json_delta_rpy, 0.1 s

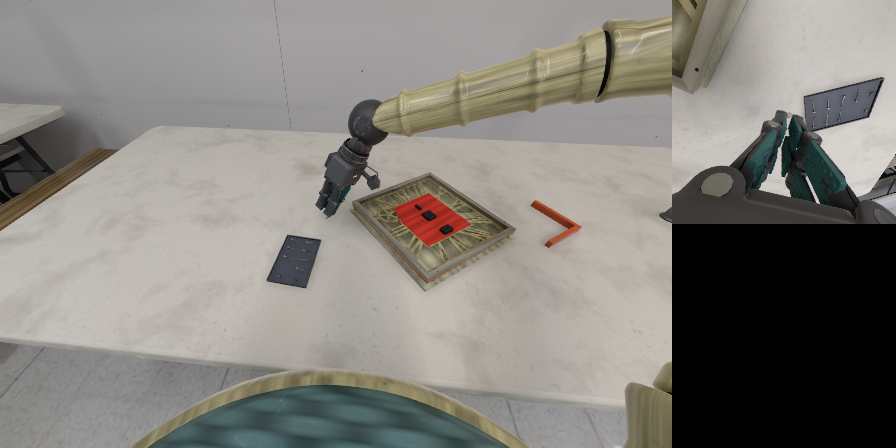R 622 85 846, -6 39 -92, -82 50 27, 6. Base. Head 6 44. Camera 132 8 1264, 71 8 -70, 11 -99 0

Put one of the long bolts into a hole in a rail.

{"arm": {"position": {"x": 12.0, "y": -5.9, "z": 2.7}, "rotation": {"roll": -3.3, "pitch": 1.7, "yaw": -1.3}}}
